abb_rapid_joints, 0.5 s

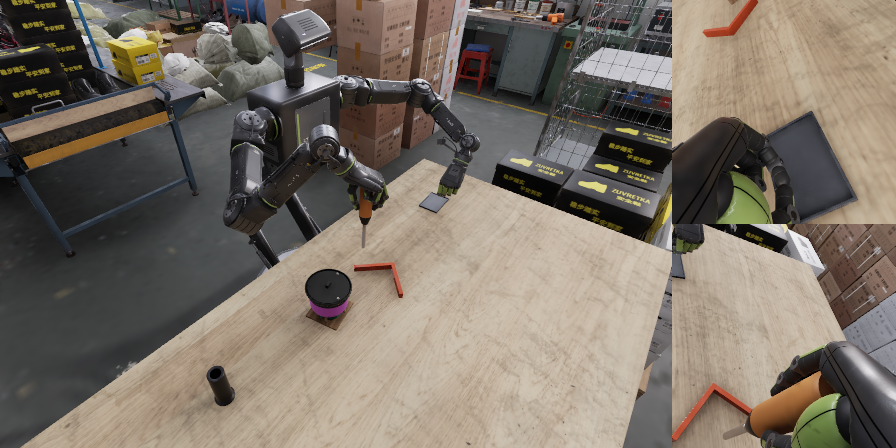R joints 65 42 -30 103 81 -97 -3, 486 -194 307, -1 2 -100, 64 77 1, 28, tips 15 24 124, 24 67 125, 6 67 125, -10 43 56, -21 41 51. L joints 77 62 -100 74 -53 65 98, 448 357 30, -13 5 -99, -15 99 7, 0, tips 18 -39 106, 20 -52 108, 6 -45 64, -10 -42 58, -22 -42 52. Torso joints 385. Base. Camera 950 -818 884, -52 57 -64, 74 67 -1
T_ROB_R: MoveAbsJ [65.4,42.3,-29.5,102.9,80.8,-97.3,-2.6], vmax, fine, tool0;
T_ROB_R: g_MoveTo 27.8;
T_ROB_R: Set_thumb [14.9,24.0,124.3];
T_ROB_R: Set_index [24.0,66.9,125.2];
T_ROB_R: Set_middle [5.9,66.6,124.9];
T_ROB_R: Set_ring [-9.7,42.9,55.9];
T_ROB_R: Set_little [-21.5,41.3,51.1];
T_ROB_L: MoveAbsJ [76.9,62.0,-100.1,73.9,-53.5,65.1,98.2], vmax, fine, tool0;
T_ROB_L: g_MoveTo 0.0;
T_ROB_L: Set_thumb [17.7,-39.0,106.2];
T_ROB_L: Set_index [19.5,-51.5,107.8];
T_ROB_L: Set_middle [6.1,-44.8,64.5];
T_ROB_L: Set_ring [-10.4,-41.8,57.6];
T_ROB_L: Set_little [-21.6,-41.6,51.9];
Set_torso [385.2];
Set_base [0.0,0.0,0.0];

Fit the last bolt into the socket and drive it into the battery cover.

T_ROB_R: MoveAbsJ [65.5,42.2,-29.6,102.8,80.8,-97.3,-2.6], vmax, fine, tool0;
T_ROB_R: g_MoveTo 13.1;
T_ROB_R: Set_thumb [16.4,45.0,118.3];
T_ROB_R: Set_index [22.4,57.1,122.3];
T_ROB_R: Set_middle [5.6,55.9,120.2];
T_ROB_R: Set_ring [-9.8,43.1,55.7];
T_ROB_R: Set_little [-21.0,40.6,51.6];
T_ROB_L: MoveAbsJ [80.6,63.5,-98.1,95.0,-64.7,51.4,102.9], vmax, fine, tool0;
T_ROB_L: Set_thumb [17.9,-41.9,104.9];
T_ROB_L: Set_index [19.3,-48.4,106.2];
T_ROB_L: Set_middle [6.1,-44.9,64.5];
T_ROB_L: Set_ring [-10.6,-42.0,57.4];
T_ROB_L: Set_little [-21.1,-41.0,52.1];
Set_base [0.0,-0.2,0.0];
